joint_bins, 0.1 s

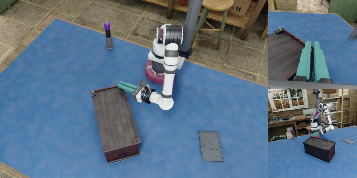R joints -22 43 118 -87 103 -49, 280 -102 173, -17 -95 -26, -98 18 0, 6. Camera 835 221 1068, -51 -24 -82, -42 91 0

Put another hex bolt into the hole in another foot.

128 128 128 128 128 128 0
